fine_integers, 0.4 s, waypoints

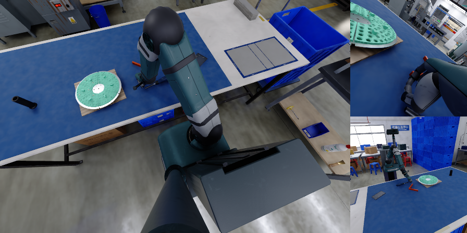R 556 221 13, 5 17 -98, 98 19 8, 0, tips 18 41 106, 19 53 107, 7 45 63. Base. Camera -7 155 710, 34 -12 -93, -33 -95 0
55570,22116,1302,-19375,-23734,-2498,0,1810,4088,10579,1915,5343,10737,658,4528,6253,0,0,0

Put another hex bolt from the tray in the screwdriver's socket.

53885,21869,944,-19202,-22892,-525,0,1903,4673,10283,2030,4741,10340,659,4461,6320,-1,0,-1
